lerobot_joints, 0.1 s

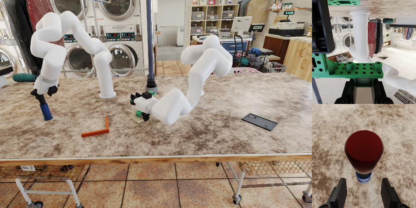R joints 87 -35 -91 127 -67 95 -34, 404 -563 165, -34 -59 -73, -87 50 0, 54. L joints -10 65 45 86 38 89 52, 420 -65 142, -77 -63 1, 63 -77 1, 23. Camera 1271 55 525, -89 -2 -45, 0 100 -3
{"right_j1.pos": 87.3, "right_j2.pos": -35.0, "right_j3.pos": -90.6, "right_j4.pos": 126.8, "right_j5.pos": -67.3, "right_j6.pos": 95.3, "right_j7.pos": -34.2, "right_grip.pos": 60, "left_j1.pos": -9.5, "left_j2.pos": 65.1, "left_j3.pos": 45.1, "left_j4.pos": 85.6, "left_j5.pos": 37.9, "left_j6.pos": 88.7, "left_j7.pos": 52.2, "left_grip.pos": 26}

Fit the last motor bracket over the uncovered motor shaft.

{"right_j1.pos": 87.3, "right_j2.pos": -35.0, "right_j3.pos": -90.6, "right_j4.pos": 126.8, "right_j5.pos": -67.3, "right_j6.pos": 95.4, "right_j7.pos": -34.2, "right_grip.pos": 60, "left_j1.pos": -9.5, "left_j2.pos": 65.2, "left_j3.pos": 45.1, "left_j4.pos": 85.6, "left_j5.pos": 37.9, "left_j6.pos": 88.6, "left_j7.pos": 52.2, "left_grip.pos": 42}
